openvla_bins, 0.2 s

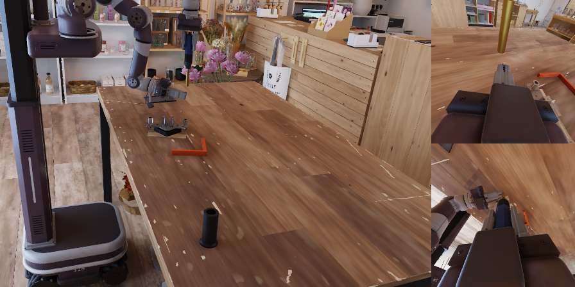R -112 -407 1713, -7 90 42, 99 13 -11, 34. L -142 -212 1787, 95 30 -4, -16 40 -90, 3. Base. Camera 1426, 7 -91 -40

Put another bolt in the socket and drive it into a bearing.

128 128 128 128 128 128 65 128 128 128 128 128 128 0 128 128 128
